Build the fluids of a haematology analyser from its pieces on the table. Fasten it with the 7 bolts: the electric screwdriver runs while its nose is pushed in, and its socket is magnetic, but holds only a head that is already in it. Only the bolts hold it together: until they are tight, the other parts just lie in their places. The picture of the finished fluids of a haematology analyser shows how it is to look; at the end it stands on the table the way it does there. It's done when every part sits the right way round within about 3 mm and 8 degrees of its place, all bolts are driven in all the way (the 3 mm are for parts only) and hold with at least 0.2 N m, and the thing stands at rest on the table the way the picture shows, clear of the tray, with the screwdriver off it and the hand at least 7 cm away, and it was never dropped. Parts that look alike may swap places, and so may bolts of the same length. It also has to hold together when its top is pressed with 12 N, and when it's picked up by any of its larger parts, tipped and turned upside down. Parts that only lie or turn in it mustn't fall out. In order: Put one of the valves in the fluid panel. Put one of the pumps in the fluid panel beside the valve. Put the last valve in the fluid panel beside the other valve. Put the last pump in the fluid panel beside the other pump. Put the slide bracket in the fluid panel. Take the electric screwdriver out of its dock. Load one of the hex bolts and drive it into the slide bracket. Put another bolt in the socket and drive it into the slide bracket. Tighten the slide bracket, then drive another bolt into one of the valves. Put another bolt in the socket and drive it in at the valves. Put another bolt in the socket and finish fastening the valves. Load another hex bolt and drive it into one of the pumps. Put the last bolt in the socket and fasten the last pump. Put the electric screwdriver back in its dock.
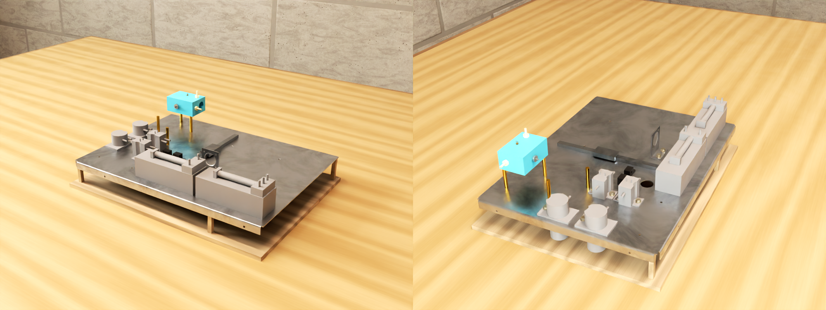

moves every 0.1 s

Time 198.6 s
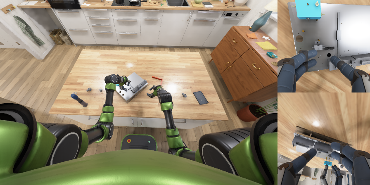C560 R531681361456582537461519410030t500476646i512523647m488523647e561654240 L473685379509598520581481556029t500523646i512477647m488477647e450652274

R561507508489516494500 L514494491517517504500
R564506508488516494500 L516494490520518504500
R564506508488516493500 L518493489521518504500
R565506509488516493500 L518492489523518504500
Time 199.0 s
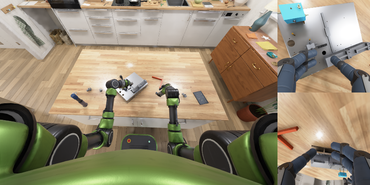C560 R553684364468589532446510417030t500476646i512524647m488523647e560655246 L479683376511591540591475532029t500523646i512477647m488477647e450654265

R565505509488516493500 L518492489523517505500
R565505509488517493500 L518493489524516505500
R565505509488517493500 L519493488525515505500
R565506509488517493500 L519493488525514505500
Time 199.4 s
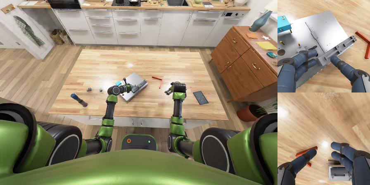C560 R576686368480595524431504428030t500476646i512524647m488523647e561654257 L485680373515577562597476507029t500523646i512477647m488477647e449655254

R565507509488516493500 L519493488526514506500
R565508509488516493500 L520492488526513506500
R565509509488516493500 L520493488527511506500
R564511509488517493500 L520493488527510506500
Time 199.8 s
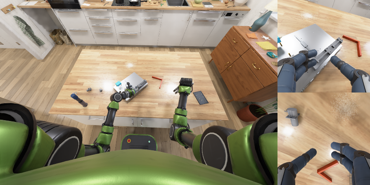C560 R599689371491599512418500442030t500476646i512524647m488523647e566652270 L492677370521556580598484486029t500523646i512477647m488477647e448654244

R561514508489517493500 L519493488526508507500
R556518507490516494500 L519493489524507507500
R546521505491513494500 L517494490522506507500
R534524504492511495500 L515494491519504506500
